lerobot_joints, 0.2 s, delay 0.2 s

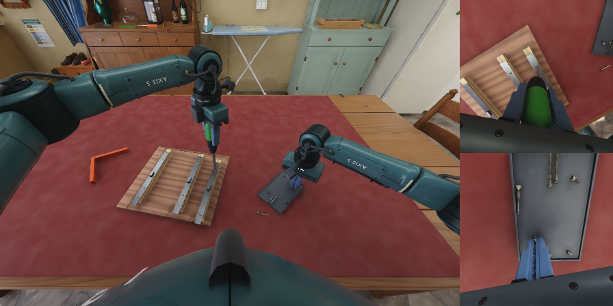R joints 56 43 -69 94 -114 88 -101, 469 -223 15, 0 0 -100, 54 84 0, 2. L joints 90 18 -86 77 -90 94 7, 517 54 185, -1 -1 -100, -80 -60 1, 31. Torso joints 355. Base. Head 0 45. Camera 110 0 526, 71 0 -71, 0 -100 0
{"right_j1.pos": 55.5, "right_j2.pos": 43.3, "right_j3.pos": -68.7, "right_j4.pos": 93.9, "right_j5.pos": -114.1, "right_j6.pos": 88.1, "right_j7.pos": -100.8, "right_grip.pos": 2, "left_j1.pos": 90.3, "left_j2.pos": 17.6, "left_j3.pos": -86.3, "left_j4.pos": 77.4, "left_j5.pos": -89.8, "left_j6.pos": 93.6, "left_j7.pos": 6.6, "left_grip.pos": 28, "t1.pos": 355.5, "forward.pos": 0.0, "left.pos": 0.0, "turn_left.pos": 0.0, "pan.pos": 0.0, "tilt.pos": 44.9}

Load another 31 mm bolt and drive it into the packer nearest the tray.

{"right_j1.pos": 56.2, "right_j2.pos": 44.5, "right_j3.pos": -67.1, "right_j4.pos": 95.9, "right_j5.pos": -111.7, "right_j6.pos": 89.0, "right_j7.pos": -99.2, "right_grip.pos": 0, "left_j1.pos": 91.5, "left_j2.pos": 17.5, "left_j3.pos": -85.6, "left_j4.pos": 77.2, "left_j5.pos": -88.9, "left_j6.pos": 94.9, "left_j7.pos": 6.7, "left_grip.pos": 0, "t1.pos": 355.5, "forward.pos": 0.0, "left.pos": 0.0, "turn_left.pos": 0.0, "pan.pos": 0.2, "tilt.pos": 44.9}
